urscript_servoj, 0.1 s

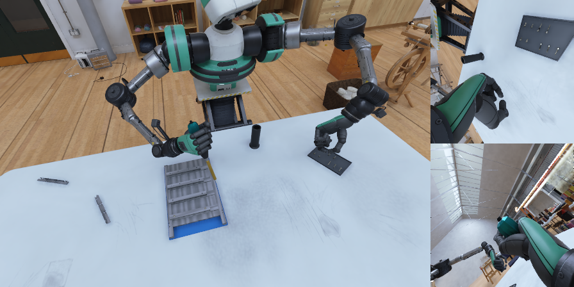R joints 33 64 -45 104 24 51 114, 466 -138 269, -17 96 22, 86 4 50, 0, tips 36 66 101, 20 36 71, 6 34 71, -9 29 68, -20 28 67. L joints 120 53 -122 84 -46 65 15, 580 223 157, 60 -42 -68, 80 30 53, 0, tips 17 -36 106, 18 -58 108, 6 -43 71, -10 -40 64, -21 -39 58. Torso joints 213. Base. Camera 956 -221 694, -70 12 -71, 21 98 -5
servoj([0.5684, 1.1159, -0.7925, 1.8208, 0.4273, 0.8827, 1.9912]) # right
rq_move(255) # right
set_thumb([0.036, 0.066, 0.101]) # right
set_index([0.020, 0.036, 0.071]) # right
set_middle([0.006, 0.034, 0.071]) # right
set_ring([-0.009, 0.029, 0.068]) # right
set_little([-0.020, 0.028, 0.067]) # right
servoj([2.0874, 0.9281, -2.1227, 1.4743, -0.7978, 1.1335, 0.2590]) # left
rq_move(255) # left
set_thumb([0.017, -0.036, 0.106]) # left
set_index([0.018, -0.058, 0.108]) # left
set_middle([0.006, -0.043, 0.071]) # left
set_ring([-0.010, -0.040, 0.064]) # left
set_little([-0.021, -0.039, 0.058]) # left
set_torso([0.213])
set_base([0.000, 0.000, 0.0000])

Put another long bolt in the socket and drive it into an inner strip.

servoj([0.5558, 1.1866, -0.7668, 1.8169, 0.4741, 0.8296, 2.0187]) # right
set_thumb([0.034, 0.073, 0.097]) # right
set_index([0.022, 0.045, 0.053]) # right
set_middle([0.005, 0.044, 0.054]) # right
set_ring([-0.010, 0.040, 0.051]) # right
set_little([-0.022, 0.039, 0.048]) # right
servoj([2.0733, 0.8615, -2.1455, 1.3389, -0.7860, 1.3016, 0.2682]) # left
set_index([0.018, -0.057, 0.108]) # left
set_middle([0.006, -0.043, 0.073]) # left
set_ring([-0.010, -0.040, 0.065]) # left
set_little([-0.021, -0.039, 0.059]) # left
set_base([0.000, 0.000, -0.0002])
